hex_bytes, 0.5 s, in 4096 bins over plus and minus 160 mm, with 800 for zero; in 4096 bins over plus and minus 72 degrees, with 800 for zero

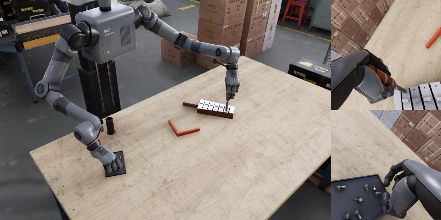R -245 968 860, 11 99 -4, 80 -11 -59, 3, tips 17 33 108, 25 60 109, 6 44 75, -13 40 67. L 342 835 1279, 1 100 2, -6 -2 100, 22, tips 16 -27 123, 25 -65 124, 6 -65 125, -14 -43 56. Base. Camera 991, 0 59 81, 100 1 0

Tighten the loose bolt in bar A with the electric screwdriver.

800800800800800800F858008008008008008008008008008008008007EF80F813800800800ECC800800800800800800800800800800800800800800800
